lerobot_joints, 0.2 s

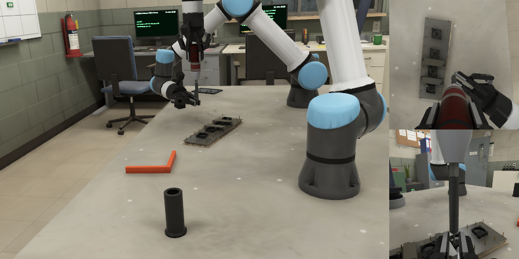R joints 6 44 83 47 40 7, 498 -55 106, -70 70 -10, 71 71 0, 12. L joints 35 16 81 97 90 -65, 482 -39 286, 0 -1 -100, 98 -18 0, 36. Camera 209 1367 463, 19 -93 -31, -98 -18 -5
{"right_j1.pos": 5.7, "right_j2.pos": 44.2, "right_j3.pos": 83.3, "right_j4.pos": 46.9, "right_j5.pos": 39.6, "right_j6.pos": 7.1, "right_grip.pos": 14, "left_j1.pos": 34.9, "left_j2.pos": 16.0, "left_j3.pos": 80.7, "left_j4.pos": 97.1, "left_j5.pos": 89.8, "left_j6.pos": -65.2, "left_grip.pos": 42}

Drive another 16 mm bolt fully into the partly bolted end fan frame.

{"right_j1.pos": 5.5, "right_j2.pos": 44.3, "right_j3.pos": 83.2, "right_j4.pos": 46.8, "right_j5.pos": 39.9, "right_j6.pos": 7.0, "right_grip.pos": 14, "left_j1.pos": 35.0, "left_j2.pos": 15.9, "left_j3.pos": 80.4, "left_j4.pos": 96.7, "left_j5.pos": 89.8, "left_j6.pos": -65.1, "left_grip.pos": 31}
